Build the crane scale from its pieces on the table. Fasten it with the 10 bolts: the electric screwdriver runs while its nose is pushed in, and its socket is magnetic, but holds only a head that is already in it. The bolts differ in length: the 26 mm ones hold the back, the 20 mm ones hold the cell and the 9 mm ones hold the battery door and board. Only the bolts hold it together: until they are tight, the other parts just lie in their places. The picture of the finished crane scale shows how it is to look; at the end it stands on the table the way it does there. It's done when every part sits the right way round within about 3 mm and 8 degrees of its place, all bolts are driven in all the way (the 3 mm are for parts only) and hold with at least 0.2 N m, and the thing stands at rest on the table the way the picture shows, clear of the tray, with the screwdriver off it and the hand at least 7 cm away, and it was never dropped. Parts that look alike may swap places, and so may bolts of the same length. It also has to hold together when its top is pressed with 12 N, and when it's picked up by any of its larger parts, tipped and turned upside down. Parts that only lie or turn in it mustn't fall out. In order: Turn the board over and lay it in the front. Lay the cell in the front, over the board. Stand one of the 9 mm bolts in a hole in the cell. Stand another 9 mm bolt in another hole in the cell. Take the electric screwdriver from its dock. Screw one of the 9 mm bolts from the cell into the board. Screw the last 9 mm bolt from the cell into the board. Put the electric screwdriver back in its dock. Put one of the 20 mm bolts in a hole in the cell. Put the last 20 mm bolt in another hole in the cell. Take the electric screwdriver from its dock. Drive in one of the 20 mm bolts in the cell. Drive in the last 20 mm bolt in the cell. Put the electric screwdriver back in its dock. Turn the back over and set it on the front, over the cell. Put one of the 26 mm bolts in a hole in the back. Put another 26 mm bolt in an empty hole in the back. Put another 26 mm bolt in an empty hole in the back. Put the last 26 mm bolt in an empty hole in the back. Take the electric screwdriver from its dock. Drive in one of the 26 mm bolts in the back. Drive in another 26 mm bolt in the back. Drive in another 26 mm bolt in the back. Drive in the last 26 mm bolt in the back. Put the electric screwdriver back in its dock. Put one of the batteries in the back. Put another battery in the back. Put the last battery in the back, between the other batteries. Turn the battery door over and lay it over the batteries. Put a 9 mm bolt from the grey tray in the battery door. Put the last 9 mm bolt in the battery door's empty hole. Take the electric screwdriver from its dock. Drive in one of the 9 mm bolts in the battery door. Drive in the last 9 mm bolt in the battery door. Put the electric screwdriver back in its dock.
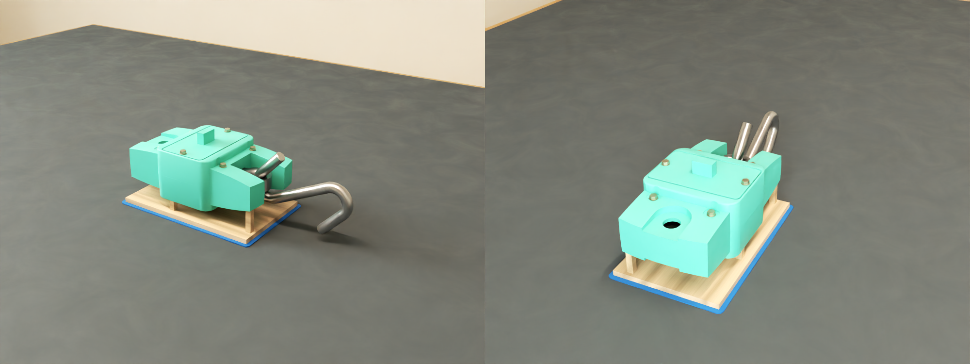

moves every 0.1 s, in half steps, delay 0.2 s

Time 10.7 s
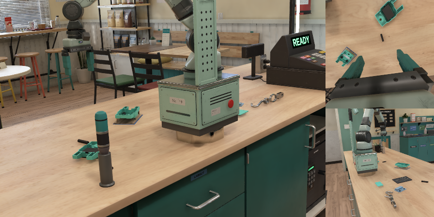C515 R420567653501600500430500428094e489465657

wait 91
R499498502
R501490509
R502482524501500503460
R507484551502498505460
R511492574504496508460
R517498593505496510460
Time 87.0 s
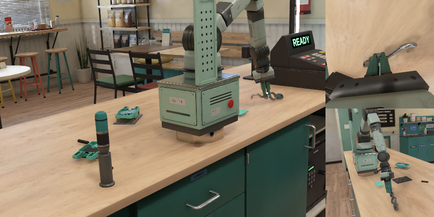C515 R627625764521595523402521501010e594497717

R494496511471490479500
R495498509470490478500
R495498509470490478500
R495500509471490479500
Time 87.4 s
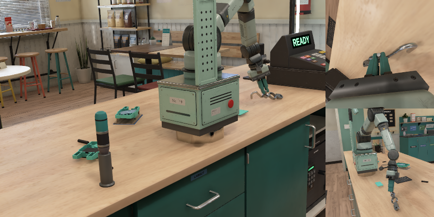C515 R626623766536593500407535487010e587499725

R495500509471490479500
R495500507471490479500
R495500509471492479500
R495500509470492478500
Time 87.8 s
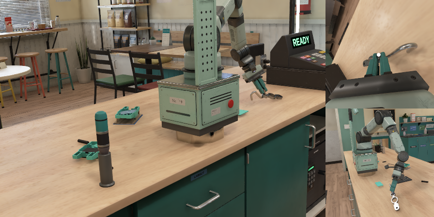C515 R625623768551584482415545472010e577505734

R493500508470490478500
R495500507471490479500
R496500505475492480500
R495508502490496481500
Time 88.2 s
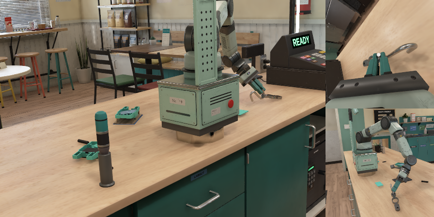C515 R624623769564570469425549456010e569515742

R494516500504498484500
R495514496507500488500
R497508497505500491500
hold
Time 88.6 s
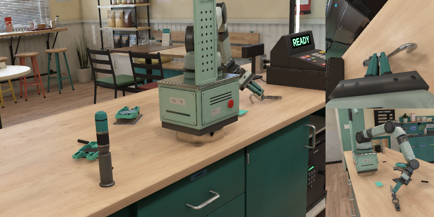C515 R623625770572560466432554451010e562523746

hold
hold
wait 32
R500500500501500498515
R500500500501500498508
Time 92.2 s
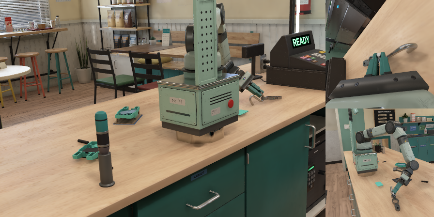C515 R622627769574559467433558452010e561524747

hold
hold
hold
hold
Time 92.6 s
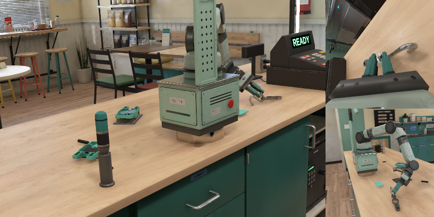C515 R622626769575558468434558453018e560524747

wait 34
R499498502
R492492505
R485486507
R480476508
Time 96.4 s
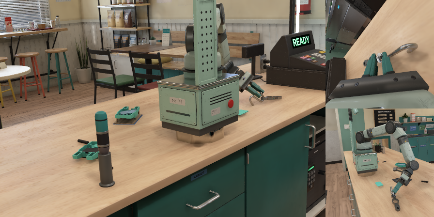C515 R622626769575558468434558453018e560524747

R482468508499500502536
R491458507495496507500e509460486
R502454505491492514500
R509466503487486519500
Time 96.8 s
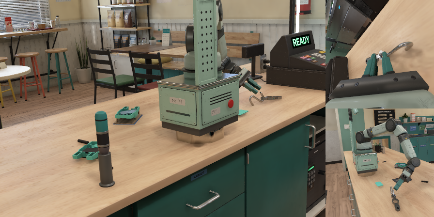C515 R618621771574559468434557452024e558520747

R511482504485480524500
R512494502484478526500
R511498504486478527500
R512500502486476527500
